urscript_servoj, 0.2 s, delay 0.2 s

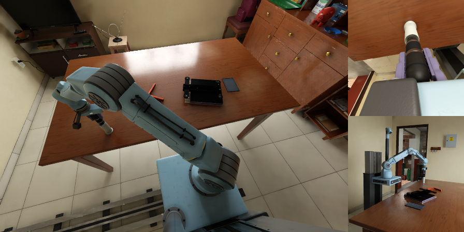R joints -50 53 2 71 -21 65 35, 461 496 163, 1 0 -100, 0 -100 0, 33. Torso joints 537. Base. Camera 8 168 751, 52 -13 -84, -24 -97 0
servoj([-0.8719, 0.9186, 0.0406, 1.2439, -0.3579, 1.1395, 0.6102])
rq_move(139)
set_torso([0.537])
set_base([0.000, 0.000, 0.0000])

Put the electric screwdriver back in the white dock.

servoj([-0.8717, 0.9282, 0.0404, 1.2423, -0.3562, 1.1306, 0.6129])
rq_move(255)
